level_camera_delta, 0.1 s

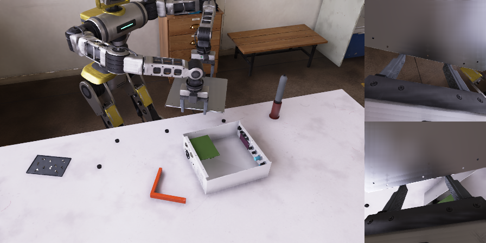R 50 817 1032, 0 100 8, 99 1 -17, 84. L 98 817 1312, -2 100 -6, -99 -1 16, 84. Base. Camera 1710, 0 65 76, 100 0 0

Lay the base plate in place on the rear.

R503498515504499499501 L498495489495499500500 B510499490
